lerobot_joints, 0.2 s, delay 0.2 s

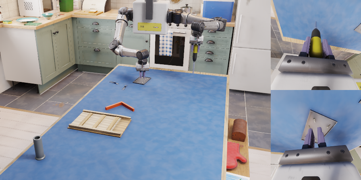R joints 53 3 -63 71 -132 100 35, 540 27 58, -5 -2 -100, 36 -93 0, 13. L joints 78 71 -73 108 88 -97 36, 471 410 269, 0 -1 -100, -1 -100 1, 32. Torso joints 491. Base. Camera 2604 424 877, -89 -19 -41, -21 98 0
{"right_j1.pos": 52.7, "right_j2.pos": 2.9, "right_j3.pos": -62.8, "right_j4.pos": 70.9, "right_j5.pos": -131.7, "right_j6.pos": 99.6, "right_j7.pos": 35.1, "right_grip.pos": 13, "left_j1.pos": 78.1, "left_j2.pos": 70.5, "left_j3.pos": -73.2, "left_j4.pos": 107.5, "left_j5.pos": 88.2, "left_j6.pos": -96.6, "left_j7.pos": 35.7, "left_grip.pos": 34, "t1.pos": 490.9, "forward.pos": 0.0, "left.pos": 0.0, "turn_left.pos": 0.0}

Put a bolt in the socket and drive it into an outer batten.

{"right_j1.pos": 51.1, "right_j2.pos": 2.1, "right_j3.pos": -64.5, "right_j4.pos": 66.3, "right_j5.pos": -132.9, "right_j6.pos": 94.8, "right_j7.pos": 32.8, "right_grip.pos": 13, "left_j1.pos": 78.2, "left_j2.pos": 70.4, "left_j3.pos": -73.1, "left_j4.pos": 107.3, "left_j5.pos": 88.4, "left_j6.pos": -96.9, "left_j7.pos": 35.6, "left_grip.pos": 0, "t1.pos": 491.0, "forward.pos": 0.0, "left.pos": -0.1, "turn_left.pos": 0.0}
